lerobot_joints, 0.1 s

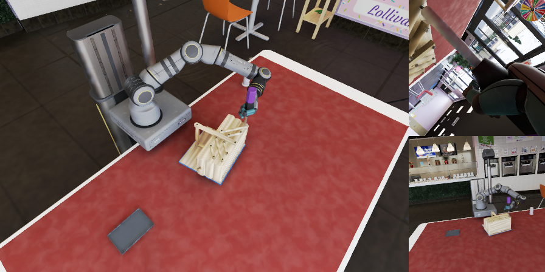R joints -75 61 -48 66 -35 99 22, 428 187 259, -35 -93 -10, 94 -34 -6, 0, tips 30 55 85, 16 29 61, 5 28 60. Torso joints 514. Base. Camera 761 -390 946, -40 46 -79, 74 67 1
{"j1.pos": -75.4, "j2.pos": 61.4, "j3.pos": -47.8, "j4.pos": 65.6, "j5.pos": -34.8, "j6.pos": 99.4, "j7.pos": 22.2, "grip.pos": 0, "thumb_x.pos": 30.3, "thumb_y.pos": 55.0, "thumb_z.pos": 85.3, "index_x.pos": 16.2, "index_y.pos": 28.7, "index_z.pos": 61.0, "middle_x.pos": 4.9, "middle_y.pos": 27.8, "middle_z.pos": 60.2, "t1.pos": 514.1, "forward.pos": 0.0, "left.pos": 0.0, "turn_left.pos": 0.0}

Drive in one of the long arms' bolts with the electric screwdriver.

{"j1.pos": -75.4, "j2.pos": 61.8, "j3.pos": -47.6, "j4.pos": 65.3, "j5.pos": -34.8, "j6.pos": 99.6, "j7.pos": 21.9, "grip.pos": 0, "thumb_x.pos": 27.8, "thumb_y.pos": 60.8, "thumb_z.pos": 81.7, "index_x.pos": 18.1, "index_y.pos": 36.6, "index_z.pos": 43.2, "middle_x.pos": 4.6, "middle_y.pos": 37.7, "middle_z.pos": 47.1, "t1.pos": 513.8, "forward.pos": 0.3, "left.pos": -0.1, "turn_left.pos": 0.0}
